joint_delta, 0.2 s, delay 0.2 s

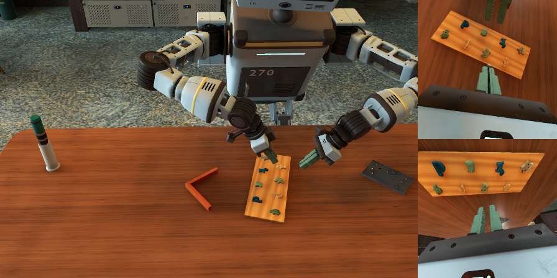R joints 126 38 -106 107 -74 47 -28, 487 -54 116, 0 53 -85, -100 1 0, 12. L joints 116 41 -103 107 -76 42 -37, 482 53 79, 0 -63 -77, -100 3 -2, 2. Torso joints 368. Base. Camera 1353 -278 893, -78 1 -63, 2 100 0

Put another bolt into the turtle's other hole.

R485462499494477475531500 L496454502488479477564501 B500500500
